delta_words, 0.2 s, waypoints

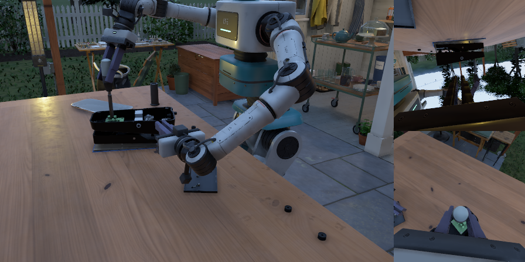R -309 262 1102, -33 87 -38, -76 0 65, 37. L -110 376 950, -46 0 89, -89 0 -46, 10. Base. Camera 1282, 0 38 92, 100 0 0

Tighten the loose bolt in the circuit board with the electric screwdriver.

R left 19 down 6 near 2 cw 4 close 10 L right 0 open 1 B500500500
